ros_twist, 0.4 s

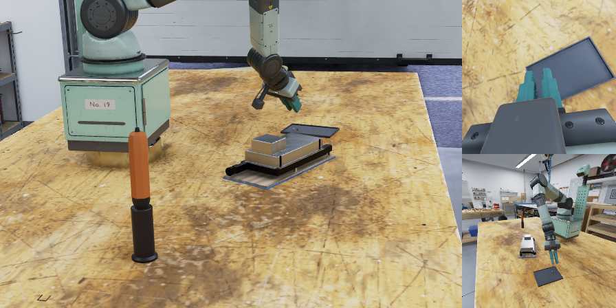R 415 298 77, 27 66 -70, 87 -47 -10, 13. Camera 637 -1728 570, -19 94 -30, 98 19 -2

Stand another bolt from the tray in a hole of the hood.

twist: {linear: {x: 0.005, y: 0.000, z: -0.010}, angular: {x: -0.16, y: 0.49, z: -0.47}}
gripper: {position: 0.013}
